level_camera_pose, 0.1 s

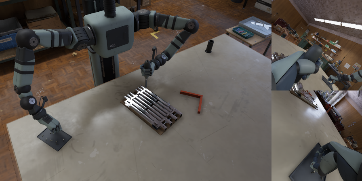R -395 922 619, 1 100 0, 89 -1 -45, 0, tips 15 33 90, 16 44 91, 5 37 54, -9 36 48. L 19 747 892, -95 -11 -29, -30 9 95, 0, tips 31 -54 86, 16 -28 62, 5 -27 61, -7 -24 57. Base. Camera 939, 1 71 70, 100 -1 0
R401730405501600500589499455000t500500500i500500500m500500500r500500500 L505687473405489471470509595000t500500500i500500500m500500500r500500500 B500500500

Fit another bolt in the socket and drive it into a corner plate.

R408729409500600499594499466000t501503499i501497498 L503683465404492473473503596000t497491494i501491483m500490485r499489485
